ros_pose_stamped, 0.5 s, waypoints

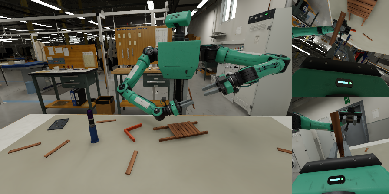R 487 118 192, -25 89 37, 95 30 -9, 19. L 521 190 272, 3 -90 -44, 91 21 -36, 32. Base. Camera 1326 106 515, -90 -29 -33, -30 95 -4
right_pose: {position: {x: 0.4871, y: 0.1181, z: 0.1924}, orientation: {x: -0.359, y: -0.429, z: -0.471, w: 0.682}}
right_gripper: {position: 0.0195}
left_pose: {position: {x: 0.5209, y: 0.1901, z: 0.2722}, orientation: {x: 0.451, y: 0.719, z: -0.439, w: 0.295}}
left_gripper: {position: 0.0325}
base: {forward: 0.0000, left: 0.0000, turn_left: 0.000}

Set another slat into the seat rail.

right_pose: {position: {x: 0.4803, y: 0.1407, z: 0.1652}, orientation: {x: -0.138, y: -0.690, z: -0.456, w: 0.545}}
right_gripper: {position: 0.0000}
left_pose: {position: {x: 0.5415, y: 0.3109, z: 0.2294}, orientation: {x: 0.578, y: 0.706, z: -0.277, w: 0.301}}
left_gripper: {position: 0.0465}
